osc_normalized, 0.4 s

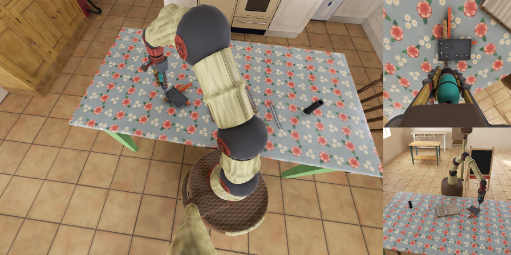R 640 149 931, -3 3 -100, -88 -47 1, 34. Base. Camera 35 175 1622, 38 -13 -91, -31 -95 0

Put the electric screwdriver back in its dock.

[-0.045, -0.100, 0.114, -0.002, 0.004, -0.014, 0.99, 0.000, 0.000, 0.000]
